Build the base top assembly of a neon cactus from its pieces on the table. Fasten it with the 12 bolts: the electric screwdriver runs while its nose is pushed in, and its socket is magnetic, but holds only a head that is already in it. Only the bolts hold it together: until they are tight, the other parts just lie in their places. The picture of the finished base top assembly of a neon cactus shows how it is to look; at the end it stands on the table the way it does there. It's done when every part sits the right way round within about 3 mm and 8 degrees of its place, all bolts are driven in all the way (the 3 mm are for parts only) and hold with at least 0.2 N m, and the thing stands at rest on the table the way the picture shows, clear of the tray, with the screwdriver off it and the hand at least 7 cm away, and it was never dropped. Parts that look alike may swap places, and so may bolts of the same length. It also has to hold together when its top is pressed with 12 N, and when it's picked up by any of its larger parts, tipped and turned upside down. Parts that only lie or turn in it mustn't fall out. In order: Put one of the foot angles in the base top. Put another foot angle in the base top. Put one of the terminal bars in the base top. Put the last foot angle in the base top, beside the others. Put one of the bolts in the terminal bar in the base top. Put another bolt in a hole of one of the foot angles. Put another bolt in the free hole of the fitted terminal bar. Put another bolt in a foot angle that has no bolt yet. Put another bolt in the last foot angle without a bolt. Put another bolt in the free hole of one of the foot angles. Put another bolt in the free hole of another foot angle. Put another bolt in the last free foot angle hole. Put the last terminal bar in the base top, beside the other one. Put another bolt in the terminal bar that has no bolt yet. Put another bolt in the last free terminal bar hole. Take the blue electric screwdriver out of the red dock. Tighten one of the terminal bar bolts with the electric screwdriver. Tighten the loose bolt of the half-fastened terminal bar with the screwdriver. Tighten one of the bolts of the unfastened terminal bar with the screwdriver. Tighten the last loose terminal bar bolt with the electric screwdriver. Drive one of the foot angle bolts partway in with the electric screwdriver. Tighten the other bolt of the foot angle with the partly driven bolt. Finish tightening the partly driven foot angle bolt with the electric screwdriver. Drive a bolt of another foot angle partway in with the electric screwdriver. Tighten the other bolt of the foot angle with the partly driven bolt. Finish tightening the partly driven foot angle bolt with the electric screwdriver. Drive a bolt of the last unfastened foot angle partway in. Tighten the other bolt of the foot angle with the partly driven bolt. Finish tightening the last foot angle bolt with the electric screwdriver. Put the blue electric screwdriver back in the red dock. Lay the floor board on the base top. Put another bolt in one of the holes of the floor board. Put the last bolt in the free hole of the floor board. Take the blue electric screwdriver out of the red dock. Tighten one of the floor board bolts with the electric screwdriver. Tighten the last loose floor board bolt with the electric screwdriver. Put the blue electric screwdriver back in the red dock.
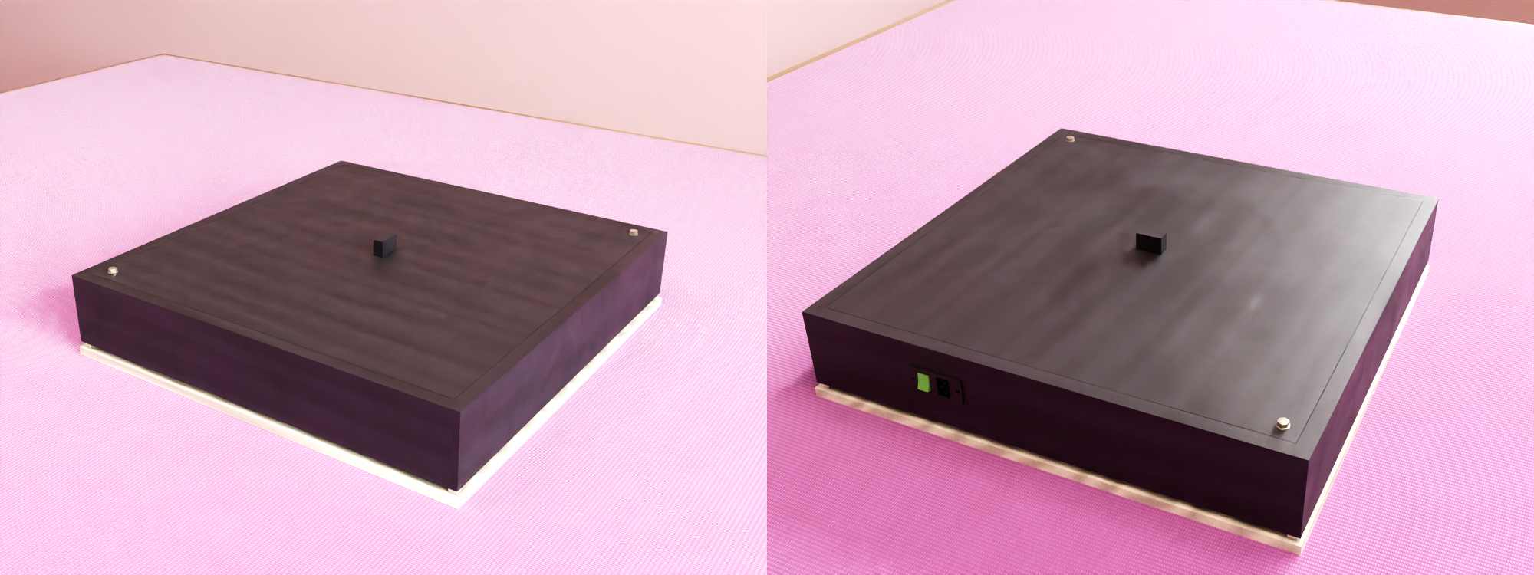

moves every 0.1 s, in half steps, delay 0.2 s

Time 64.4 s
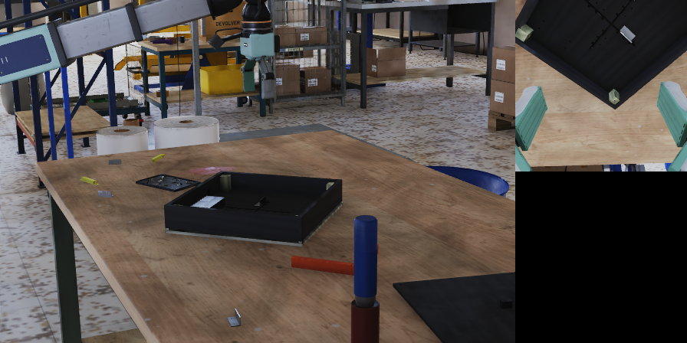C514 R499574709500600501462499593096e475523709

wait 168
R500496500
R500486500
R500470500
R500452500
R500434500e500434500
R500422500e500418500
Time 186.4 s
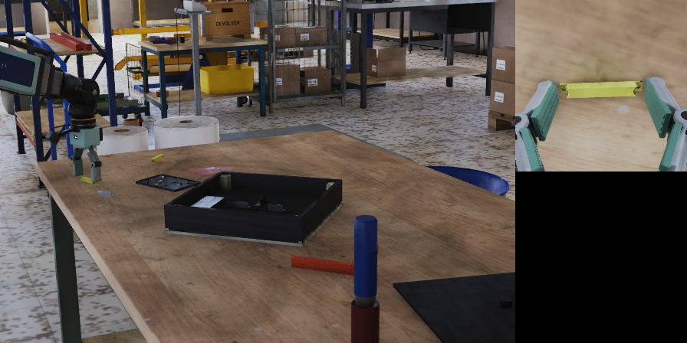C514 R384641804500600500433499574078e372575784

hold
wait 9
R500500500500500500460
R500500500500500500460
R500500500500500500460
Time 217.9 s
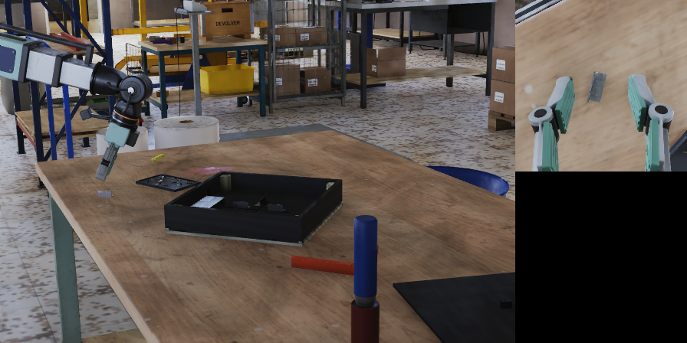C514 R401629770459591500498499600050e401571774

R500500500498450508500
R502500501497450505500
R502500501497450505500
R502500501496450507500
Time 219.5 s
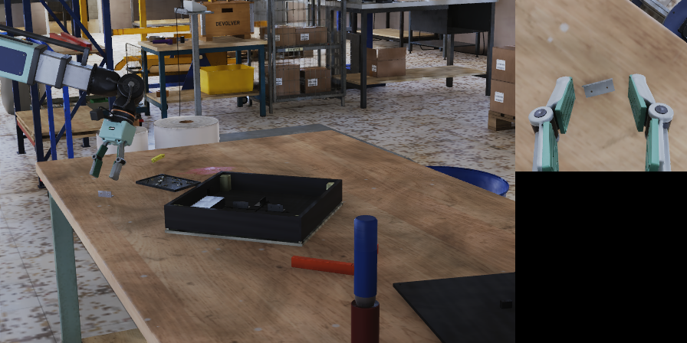C514 R402630770475584452411500546050e393575797

R500506500497478501500
R500510500
R500512500
R500512500
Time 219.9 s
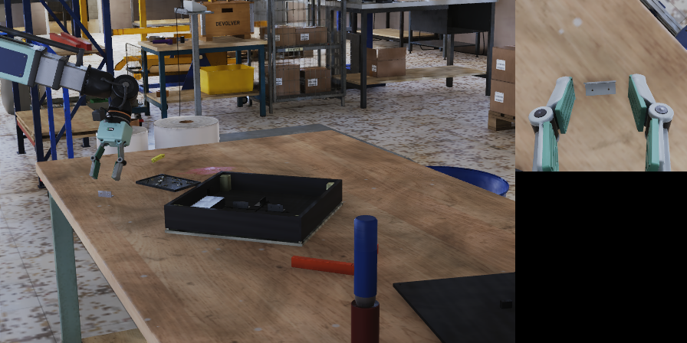C514 R402631770482583447405500531050e389576799

R502510501
hold
R500504500
hold
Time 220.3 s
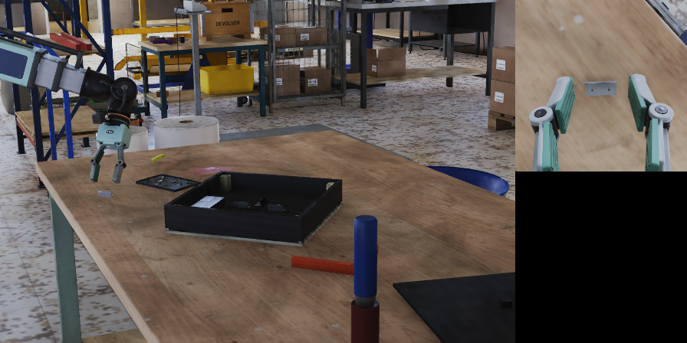C514 R402633770483583446404500529050e388577800

hold
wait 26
R500504500
R502514501500498500500
R503524499
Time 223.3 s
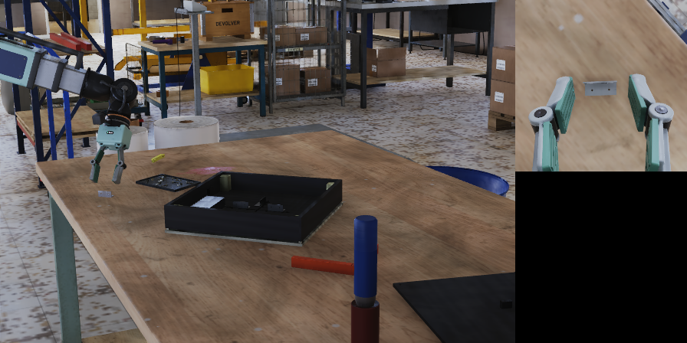C514 R402633770483583446404500529050e388578800

R503530499499498502500
R503530499499498502500
R502526501
R500522500
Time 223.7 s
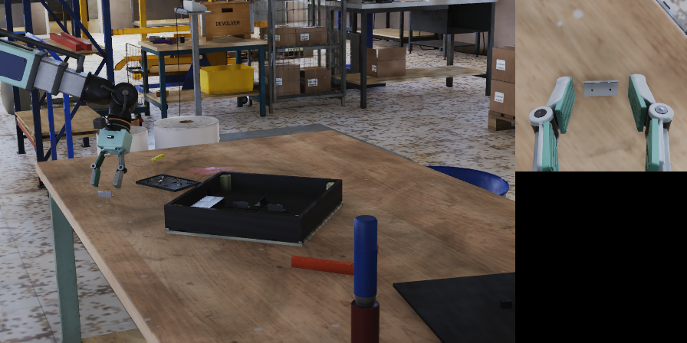C514 R403636770484582446404500529050e388580800

R500516500
hold
R500506500
hold
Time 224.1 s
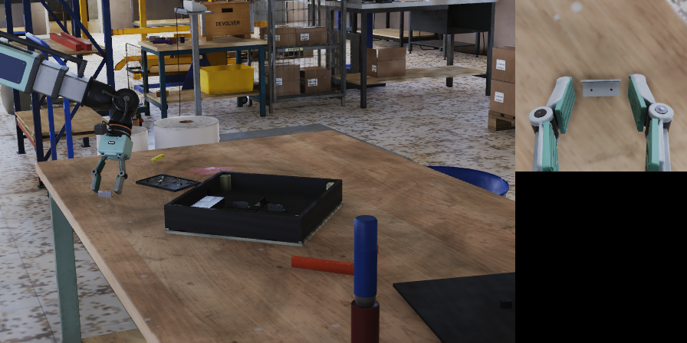C514 R403640770483582445404499528050e389583800

hold
R500500500
hold
hold
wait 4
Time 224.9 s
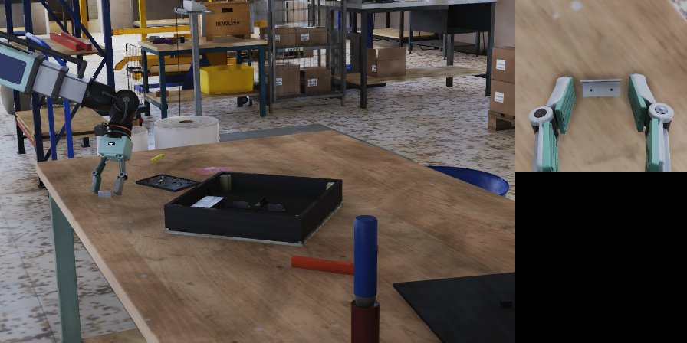C514 R403640770484582446404499528050e389584800

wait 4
R500500500500500500460
R500500500500500500460
R500500500500500500460
R500500500500500500490
R500500500500500500490
R500500500500500500490
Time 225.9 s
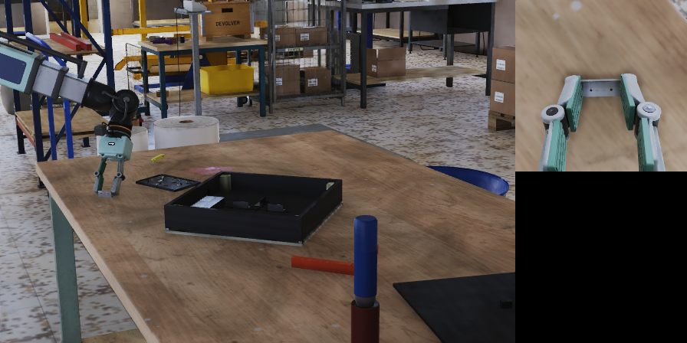C514 R403640770484582446404499528035e389584800

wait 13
R500498500505500498500
R499498497512500495500
R498496495523500492500
R497496494533500491500
R498494492539500488500
R498494492544500488500
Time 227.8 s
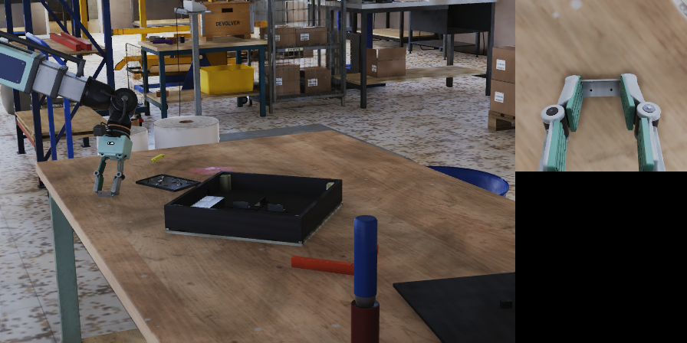C514 R403640770485585450404500528035e388582798

R498494492545500486500
R498496492545500486500
R498496492545500486500
R498496492545500486500
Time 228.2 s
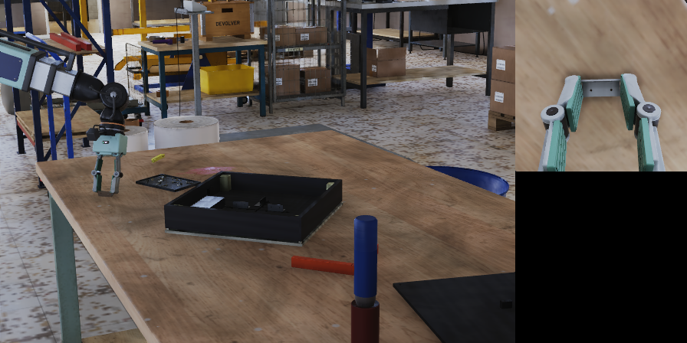C514 R402639769490595469404499528035e384577788

R499498490545500486500
R499498490545502486500
R499500490545502486500
R499500490544500488500
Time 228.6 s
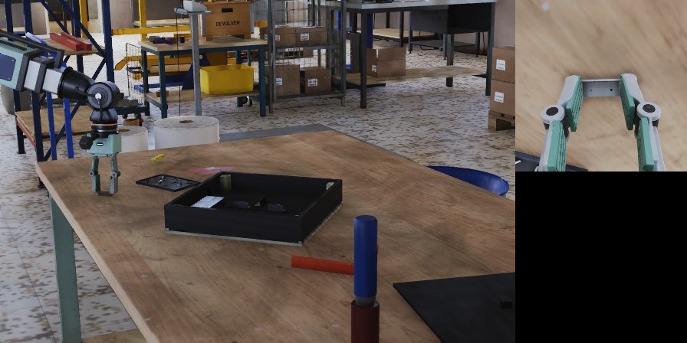C514 R402639768496599489404500528035e380574776

R496500491544500488500
R496500491545500486500
R496502491545500486500
R499504490545500486500
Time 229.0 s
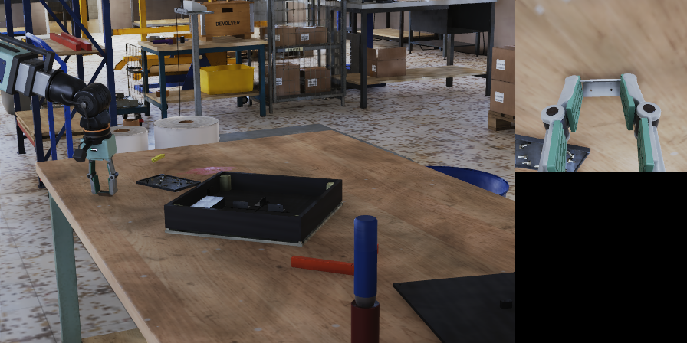C514 R402639766504599516404500528035e377574765

R499504490545500486500
R498504492544502488500
R498504492539502488500
R498504495531500490500
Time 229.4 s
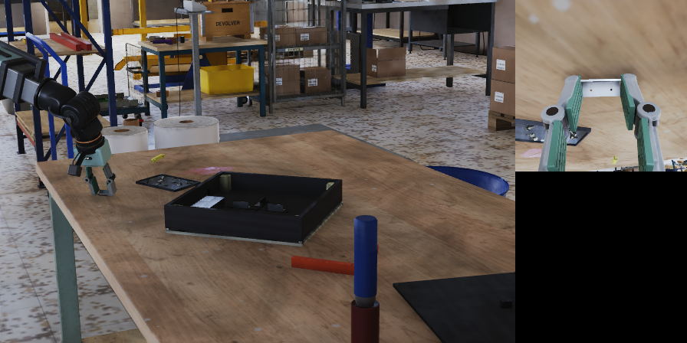C514 R401639764511592538404500528035e373578753

R500504496520500493500
R499502497511500497514
hold
hold
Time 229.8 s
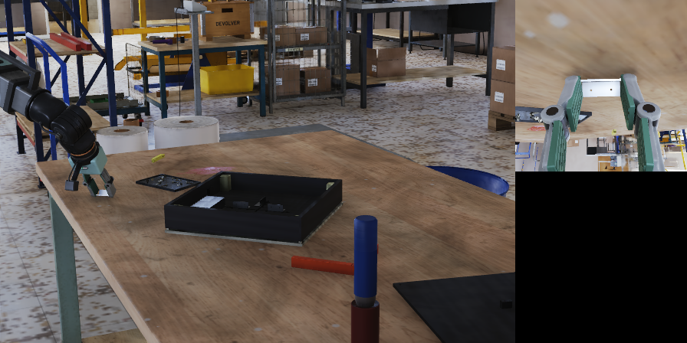C514 R401640763517582554404501529035e371583745

hold
hold
hold
hold
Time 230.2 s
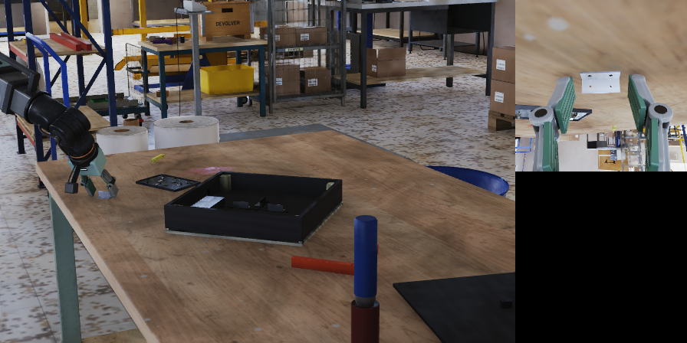C514 R401640763517581556404500529049e371583744

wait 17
R502500501497500501500
R502498501489500503500
R501498503481500505500
R501498503470500508500
R501498503462500511500
R501500503458500513500
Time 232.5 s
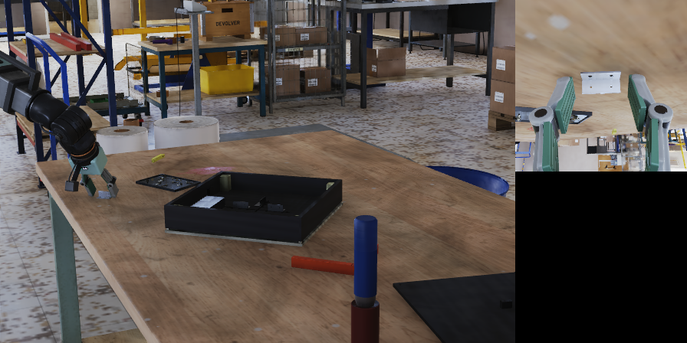C514 R401640763516584552404500529049e372582745

R502500504456500512500
R502502504456500512500
R502504504455500514500
R502506504455502514500
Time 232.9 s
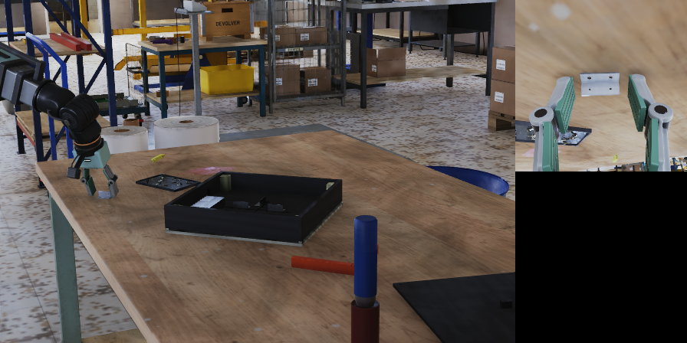C514 R401640764510593534404500529049e374578754

R501506503459502511500
R501506503466500508500
R502504501475500507500
hold
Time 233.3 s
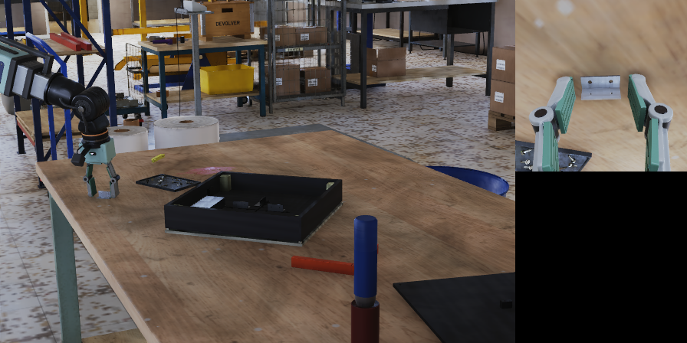C514 R402641764503599512404500529049e377576765

hold
R500500500
hold
hold
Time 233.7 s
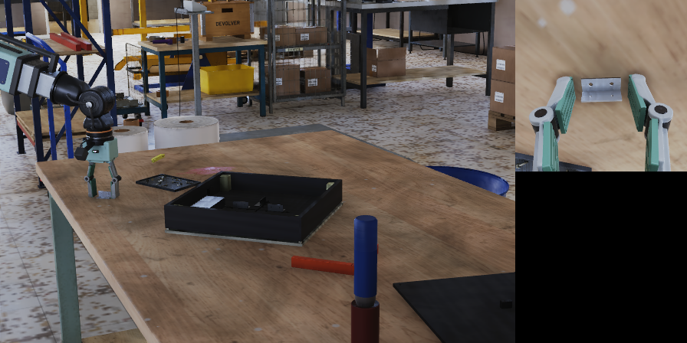C514 R402641765500600501404500529049e378576770

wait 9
R500500500500500500460
R500500500500500500460
R500500500500500500460
R500500500500500500490
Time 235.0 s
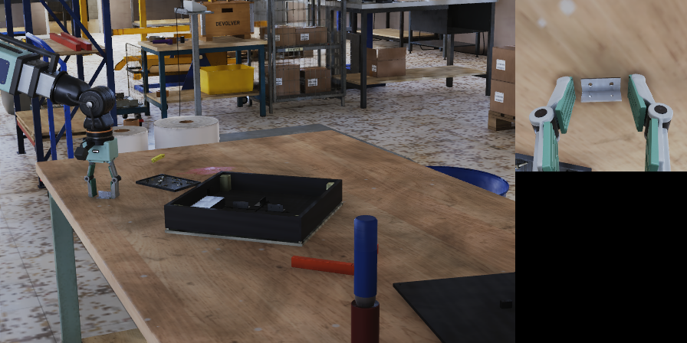C514 R402641765500600501404500529042e378576770

R500500500500500500490
R500500500500500500490
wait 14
R500498500
R500492500
R501484498
R505474496500502500500
R513464489500508500500
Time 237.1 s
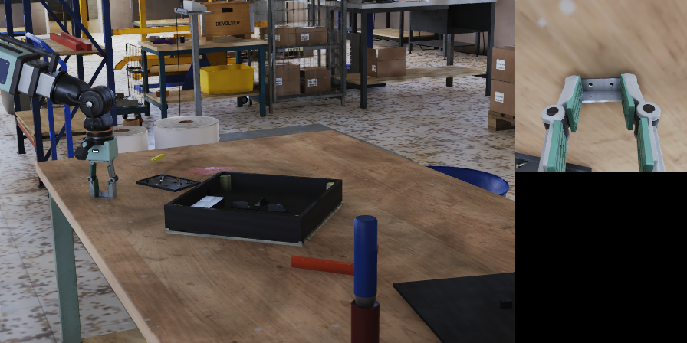C514 R402641765500600501404500529035e378575770

R530454480500516500500
R549448470500526500500
R570448457500536500500
R585452447500544500500
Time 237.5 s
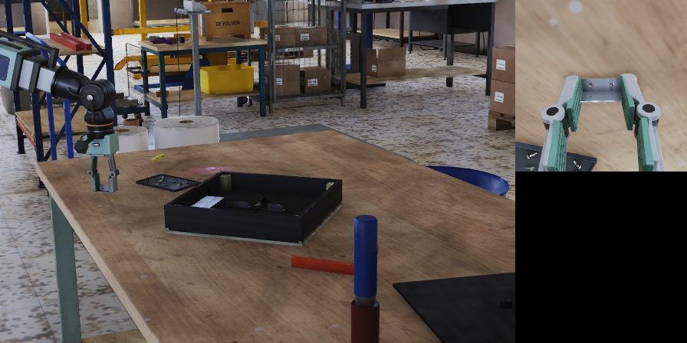C514 R403637764500600501405500531035e380572769

R594458436500550500500
R598466432500552500500
R598472432498552499500
R600476433498552499500
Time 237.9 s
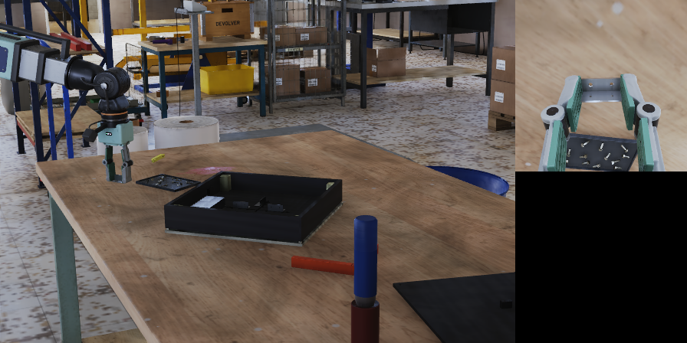C514 R415628756500600501414500551035e391566763

R600480433498552499500
R602482434500554500500
R602486434500554500500
R600488433500552500500
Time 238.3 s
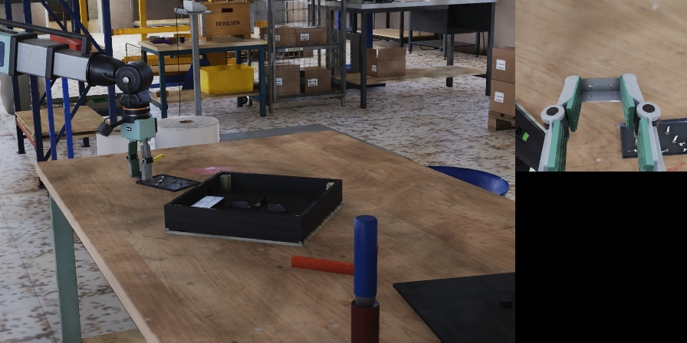C514 R430624746501600501431500573035e406563753

R600492433498552499500
R599492434498552499500
R598494436498552499500
R598496436500552500500
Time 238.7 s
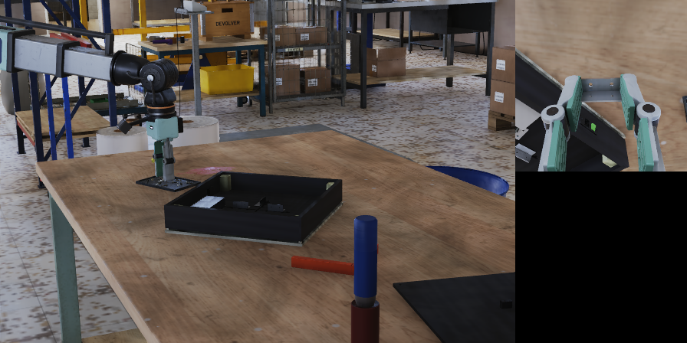C514 R445622735501600501454500589035e421562744

R598498436500552500500
R601500435500552500500
R599502434498552499500
R599504434498552499500
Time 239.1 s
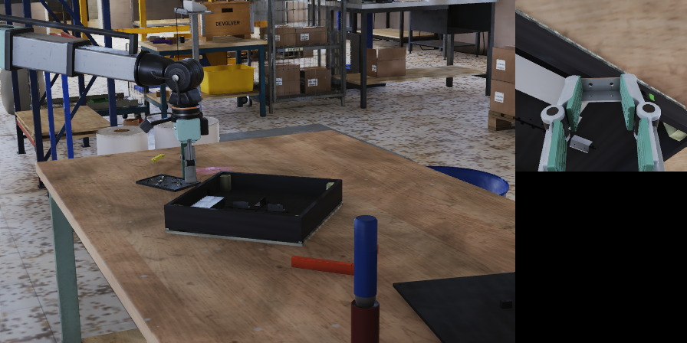C514 R460621726501600500480500598035e437561735

R599510434498552499500
R597516438500550500500
R591522441500548500500
R577526449500540500500
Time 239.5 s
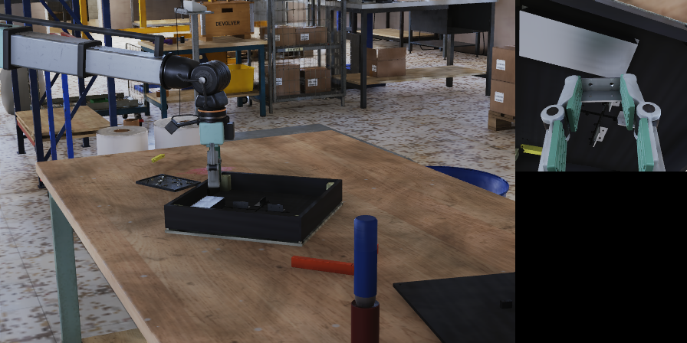C514 R475622716500600500508500600035e452562726

R558530462498530499500
R538530473498520499500
R521528487
R510522494501506498500
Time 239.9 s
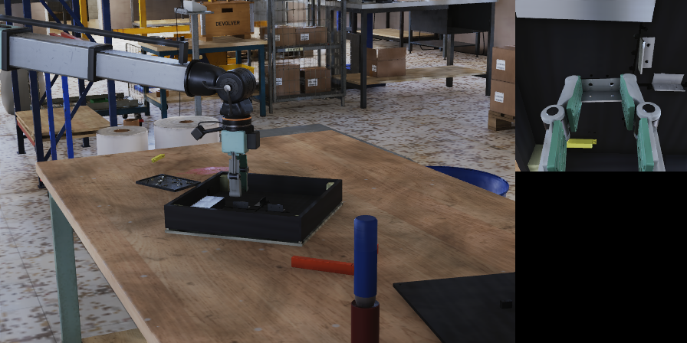C514 R488625707500600500530500595035e465566718

R504516498
R502510501
R502506501500500500500
hold
